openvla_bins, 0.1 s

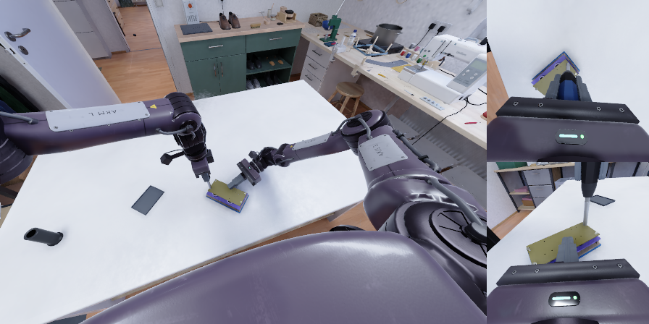R -52 101 682, -79 60 -8, -56 -67 49, 0. L -142 47 604, 3 59 80, -33 -75 57, 28. Base. Camera 655, 0 -59 -80

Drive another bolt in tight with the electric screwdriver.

128 128 128 128 128 128 10 128 128 128 128 128 128 0 128 128 128
